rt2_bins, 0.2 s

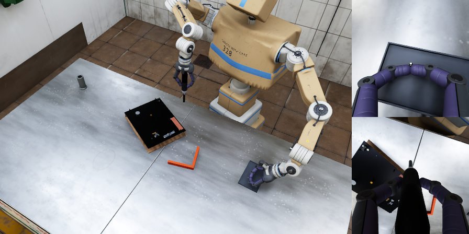R 400 -99 230, 1 1 -100, -47 88 0, 22, tips 0 -18 146, 0 20 146. L 484 413 7, 31 -59 -74, -88 -47 0, 0, tips 0 7 130, 0 -6 130. Base. Camera 1240 671 1270, -47 -47 -75, -70 71 0

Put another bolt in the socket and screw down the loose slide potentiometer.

0 128 128 128 128 128 128 240 128 128 128 128 128 128 128 128 127 128 128 128 255 128 128 128 128 128 128 128 128 128
